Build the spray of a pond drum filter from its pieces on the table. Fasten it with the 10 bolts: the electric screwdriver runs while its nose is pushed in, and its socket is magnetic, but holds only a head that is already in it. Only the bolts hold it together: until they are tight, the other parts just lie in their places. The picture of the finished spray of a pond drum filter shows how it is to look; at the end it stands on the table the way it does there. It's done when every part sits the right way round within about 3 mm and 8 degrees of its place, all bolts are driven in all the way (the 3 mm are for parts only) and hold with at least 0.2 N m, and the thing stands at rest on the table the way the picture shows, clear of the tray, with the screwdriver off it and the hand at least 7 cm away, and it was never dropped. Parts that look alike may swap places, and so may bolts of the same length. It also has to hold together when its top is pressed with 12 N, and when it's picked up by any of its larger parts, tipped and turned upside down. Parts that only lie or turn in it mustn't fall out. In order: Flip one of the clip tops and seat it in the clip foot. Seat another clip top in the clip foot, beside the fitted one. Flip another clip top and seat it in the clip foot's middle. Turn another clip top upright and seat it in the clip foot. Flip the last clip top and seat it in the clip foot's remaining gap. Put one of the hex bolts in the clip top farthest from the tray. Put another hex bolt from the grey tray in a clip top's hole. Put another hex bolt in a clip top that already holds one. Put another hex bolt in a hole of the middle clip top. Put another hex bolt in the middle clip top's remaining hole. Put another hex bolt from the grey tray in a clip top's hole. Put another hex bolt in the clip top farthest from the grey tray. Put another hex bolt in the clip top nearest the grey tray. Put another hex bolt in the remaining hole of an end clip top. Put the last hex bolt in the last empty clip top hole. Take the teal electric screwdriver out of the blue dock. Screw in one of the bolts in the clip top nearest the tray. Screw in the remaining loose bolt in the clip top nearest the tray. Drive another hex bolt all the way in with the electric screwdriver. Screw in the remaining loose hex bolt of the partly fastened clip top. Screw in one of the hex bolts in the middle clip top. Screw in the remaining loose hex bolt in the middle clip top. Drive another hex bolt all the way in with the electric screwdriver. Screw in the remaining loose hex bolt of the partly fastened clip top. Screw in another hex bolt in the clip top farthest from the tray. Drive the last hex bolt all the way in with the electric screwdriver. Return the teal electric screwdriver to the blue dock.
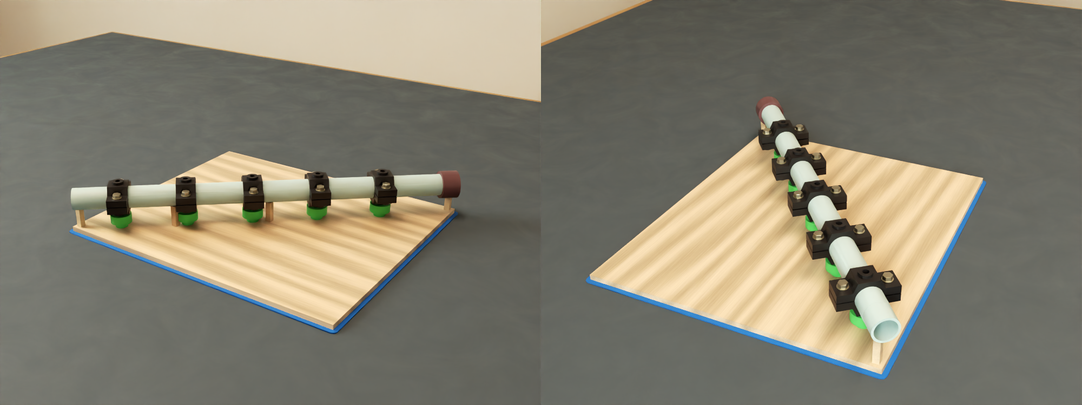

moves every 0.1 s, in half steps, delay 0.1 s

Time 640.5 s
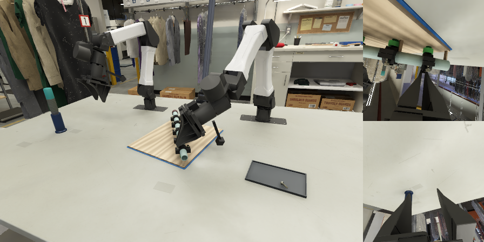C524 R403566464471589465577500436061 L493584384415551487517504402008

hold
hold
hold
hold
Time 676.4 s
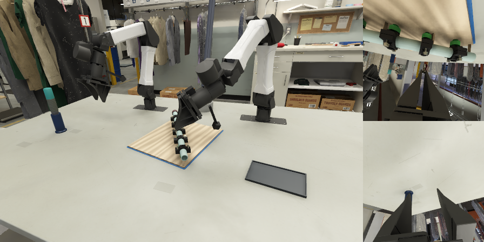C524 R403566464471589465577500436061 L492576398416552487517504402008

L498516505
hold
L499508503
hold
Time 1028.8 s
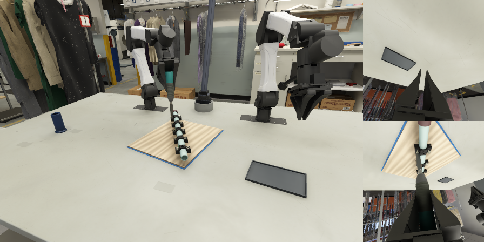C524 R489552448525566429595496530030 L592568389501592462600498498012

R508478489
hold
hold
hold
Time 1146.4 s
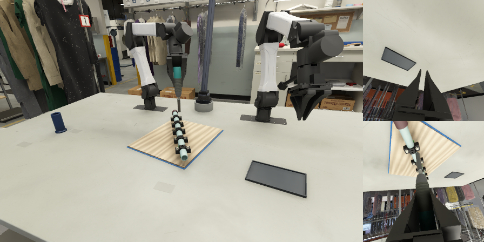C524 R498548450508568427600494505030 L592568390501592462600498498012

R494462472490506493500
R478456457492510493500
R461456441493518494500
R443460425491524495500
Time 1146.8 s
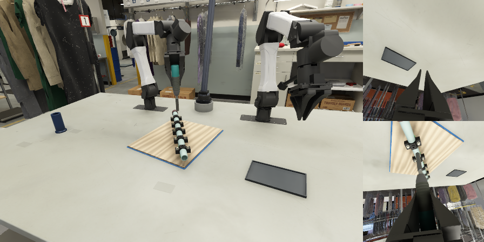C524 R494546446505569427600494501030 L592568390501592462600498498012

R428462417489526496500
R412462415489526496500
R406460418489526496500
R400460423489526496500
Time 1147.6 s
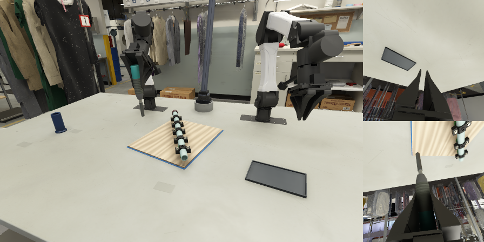C524 R457542422480570431595495468030 L592568390501592462600498498012

R378460462487524501500
R378460471486524502500
R380460479486522504500
R377462487486522504500
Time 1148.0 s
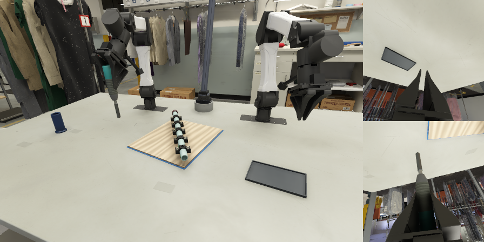C524 R434540418470570435589495454030 L592568390501592462600498498012

R375462492486522504500
R375462501486522507500
R377462507486520509500
R378462513486520509500
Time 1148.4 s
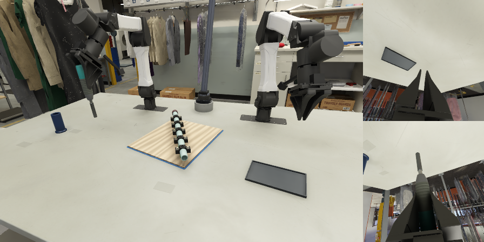C524 R411539420460569440581496442030 L592568390501592462600498498012

R379460519486520509500
R379458528487520510500
R379458535486520513500
R383460542486518513500
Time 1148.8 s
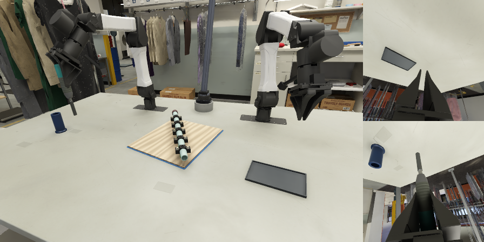C524 R389538427451568446573497431030 L592568390501592462600498498012

R386460549488518512500
R392460553489518514500
R402460550489516514500
R417464545491512513500
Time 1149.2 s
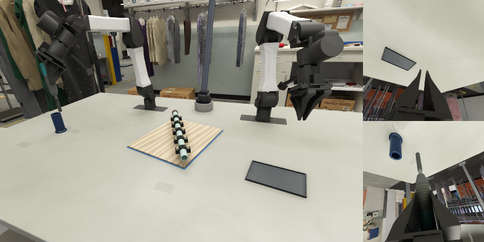C524 R369537439443567451563498423030 L592568390501592462600498498012

R429464538492510515500
R444468531492508515500
R455472521491506513500
R466474512
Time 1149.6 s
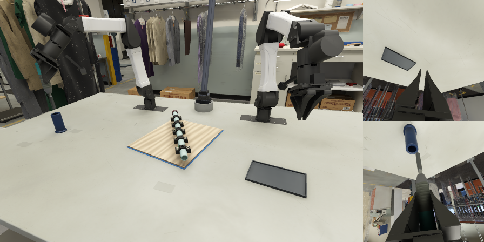C524 R358537448439566456558499419030 L592568390501592462600498498012

R475476503493502512500
R483476497493502512500
R486476493
R486472493
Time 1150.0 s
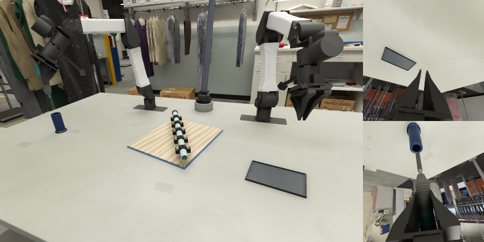C524 R356539450438566457557499418030 L592568390501592462600498498012

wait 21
R485464492
R489468490
R491474491492502515500
R491478491
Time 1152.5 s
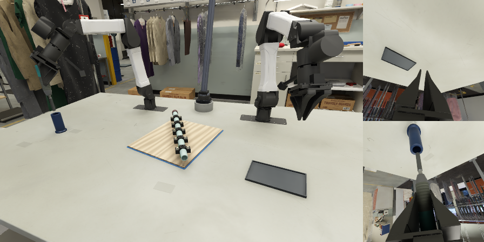C524 R357540449439566457557499418030 L592568390501592462600498498012

R489476490
R484478490
R482488491
R483506488
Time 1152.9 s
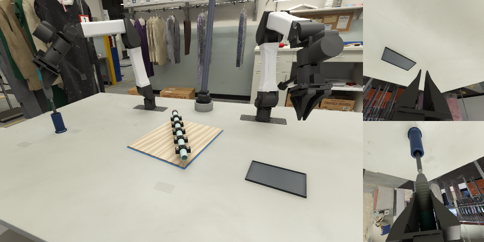C524 R356544449438566457556499417030 L592568390501592462600498499012

R482520491
R485524492
R488518493
R487506491
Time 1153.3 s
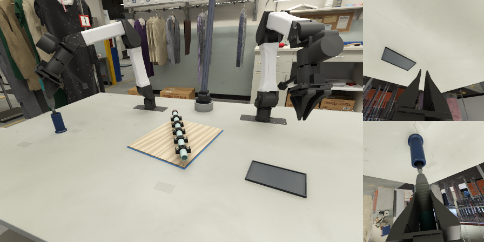C524 R356555449438566457556499417030 L592568390501592462600498498012

R485492492
R483480492
R487476491
R489486496493500510500
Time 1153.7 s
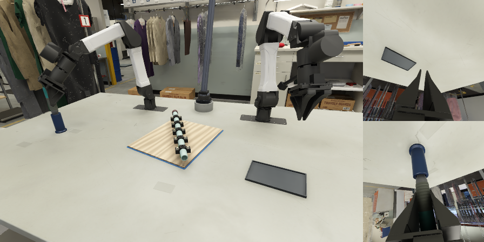C524 R357562449438566457556499417030 L592568390501592462600498498012

R497500499499500503500
R500502500500500500500
R499502503
R499502498
hold
R500504500
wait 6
R500504500500500500514
R500504500500500500504
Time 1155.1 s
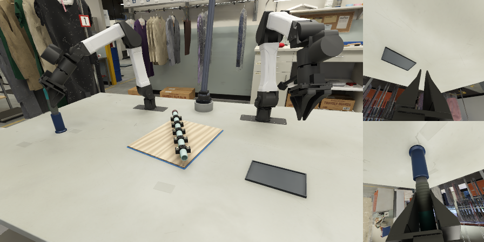C524 R357564450438566457556499417030 L592568390501592462600498498012

R499504503498500501530
hold
R500502500
R499498498500500500500
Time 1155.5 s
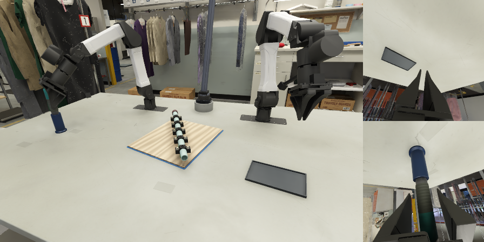C524 R357564450438566457556499417062 L592568390501592462600498498012

R500496500
R503488507
R516478510500500500500
R528464518
R538456529500500500500
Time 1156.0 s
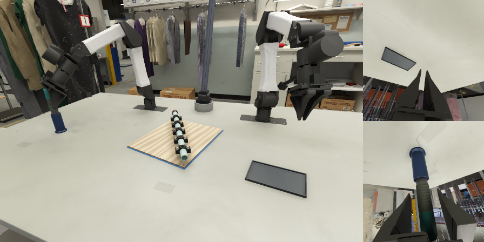C524 R358563450439566457556499417062 L592568390501592462600498498012

R548456537
R558464539
R558476539
R555486536
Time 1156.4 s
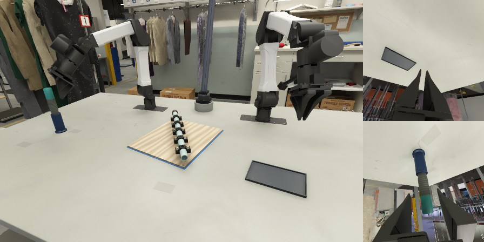C524 R366554457438566457556499417062 L592568390501592462600498498012

R545494530
R535496523
R525498515
R517498512
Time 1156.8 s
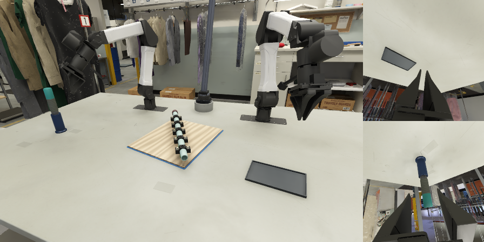C524 R374552462438566457556499417062 L592568390501592462600498498012

R509500509
hold
hold
hold
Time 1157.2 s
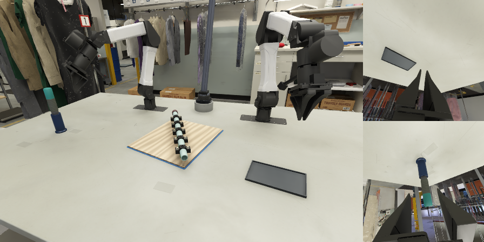C524 R377552464438566457556499417062 L592568390501592462600498498012

hold
hold
hold
hold
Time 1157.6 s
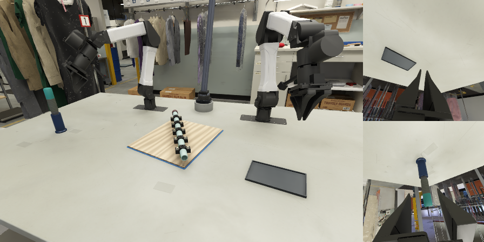C524 R377552464438566457556499417062 L592568390501592462600498498012

hold
hold
hold
hold
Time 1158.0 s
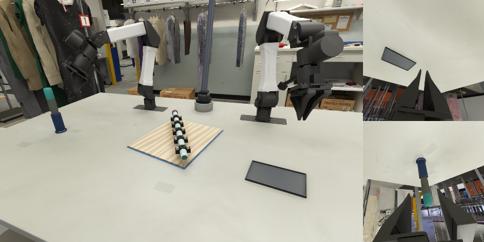C524 R377552464438566457556499417062 L592568390501592462600498498012

done
